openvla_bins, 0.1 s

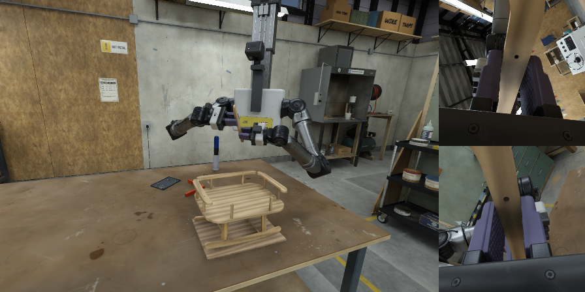R 69 -115 899, 94 12 -33, -27 84 -47, 21. L 108 -61 975, -94 -9 34, -25 84 -47, 21. Base. Camera 519, 3 -97 -25

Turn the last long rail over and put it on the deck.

128 128 128 128 130 128 114 128 128 128 128 128 128 43 128 128 128
